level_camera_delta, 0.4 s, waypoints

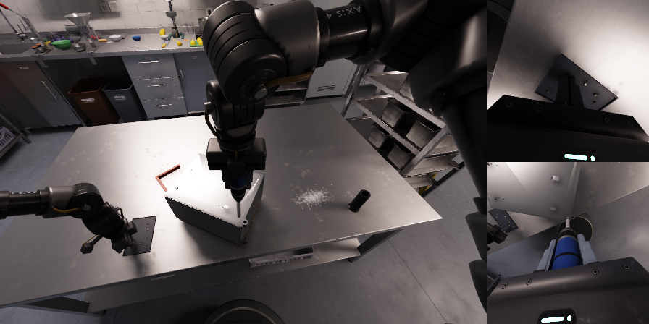R -13 353 261, 0 100 -1, 100 0 0, 37. L -418 723 253, 0 100 0, -55 0 84, 2. Base. Camera 1498, 0 73 68, 100 0 0

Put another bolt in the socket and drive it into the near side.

R501495502500500500463 L503482501501502499498 B500500500
